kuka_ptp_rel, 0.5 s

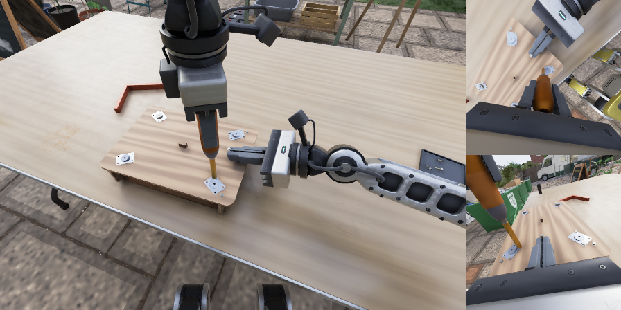R joints 36 50 -66 118 -89 17 -40, 393 -3 83, 30 92 -26, 95 -31 0, 2. L joints 106 24 -90 112 -74 90 8, 346 38 200, 0 0 -100, -98 -18 0, 30. Torso joints 329. Base. Head 0 52. Camera 114 0 435, 62 0 -79, 0 -100 0

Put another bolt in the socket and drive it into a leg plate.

R: PTP_REL {A1 -0.62, A2 -0.89, A3 -0.25, A4 -1.06, A5 0.46, A6 -0.30, A7 -1.51}
R: GRIP(0.0)
L: PTP_REL {A1 0.45, A2 0.05, A3 0.44, A4 -0.06, A5 0.60, A6 0.43, A7 0.01}
L: GRIP(0.4)
